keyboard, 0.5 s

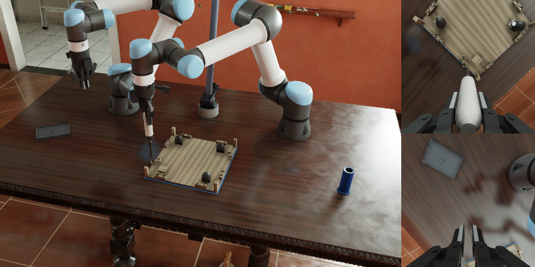R -477 799 1555, 0 100 0, 70 0 71, 11. L -196 829 1331, 2 100 -1, 45 -2 -89, 29. Camera 1075, 0 56 83, 100 -1 0

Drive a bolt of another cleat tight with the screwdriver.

L> a3 f17 w8 x10
